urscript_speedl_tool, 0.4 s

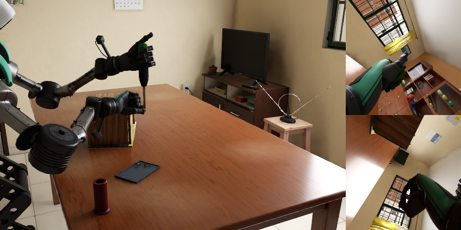R -96 373 1246, 96 19 19, -18 -6 98, 0, tips 18 39 106, 19 52 108, 6 45 63, -10 43 56, -22 42 51. L -78 153 1198, 54 -24 -81, -80 16 -58, 0, tips 67 -95 79, 21 -37 82, 6 -29 71, -11 -29 71, -29 -43 75. Base. Camera 582, 0 30 95, 100 0 0

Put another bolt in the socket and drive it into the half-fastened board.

speedl(in_tool([0.000, 0.000, 0.000, 0.00, 0.00, 0.00]), a=5) # right
rq_move(255) # right
set_thumb([0.000, 0.000, 0.000]) # right
set_index([0.000, 0.000, 0.000]) # right
set_middle([0.000, 0.000, 0.000]) # right
set_ring([0.000, 0.000, 0.000]) # right
set_little([0.000, 0.000, 0.000]) # right
speedl(in_tool([0.001, 0.014, -0.002, -0.36, 0.04, -0.09]), a=5) # left
rq_move(255) # left
set_thumb([0.000, 0.000, 0.000]) # left
set_index([0.000, 0.000, 0.000]) # left
set_middle([0.000, 0.000, 0.000]) # left
set_ring([0.000, 0.000, 0.000]) # left
set_little([0.000, 0.000, 0.000]) # left
set_base([0.000, 0.000, 0.000])
